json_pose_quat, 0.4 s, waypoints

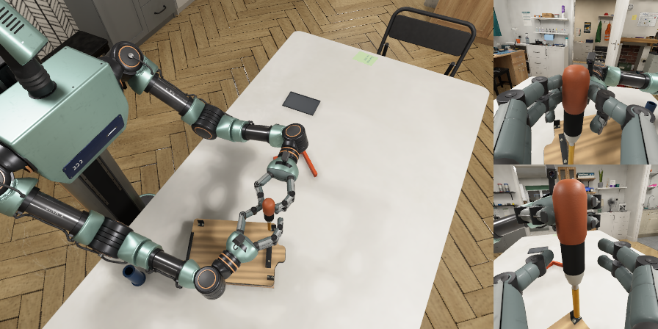R 652 90 249, 19 98 5, 98 -19 0, 55, tips 0 -37 146, 12 35 147, -12 36 147. L 649 104 298, 15 -99 -2, -99 -15 0, 27, tips 0 22 144, 12 -22 146, -12 -22 146. Base. Camera 833 -250 1088, -32 46 -83, 86 51 -5
{"right": {"position": [0.652, 0.090, 0.249], "rotation": [0.462, -0.531, -0.440, -0.558], "gripper": 0.055, "thumb": [0.000, -0.037, 0.146], "index": [0.012, 0.035, 0.147], "middle": [-0.012, 0.036, 0.147]}, "left": {"position": [0.649, 0.104, 0.298], "rotation": [0.457, 0.541, -0.464, 0.532], "gripper": 0.027, "thumb": [0.000, 0.022, 0.144], "index": [0.012, -0.022, 0.146], "middle": [-0.012, -0.022, 0.146]}, "base": [0.000, 0.000, 0.000]}

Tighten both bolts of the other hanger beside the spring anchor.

{"right": {"position": [0.653, 0.090, 0.257], "rotation": [0.462, -0.530, -0.439, -0.558], "gripper": 0.056, "index": [0.012, 0.036, 0.147]}, "left": {"position": [0.648, 0.103, 0.307], "rotation": [0.458, 0.541, -0.464, 0.532], "gripper": 0.012, "thumb": [0.000, -0.010, 0.128], "index": [0.012, 0.003, 0.135], "middle": [-0.012, 0.003, 0.135]}}
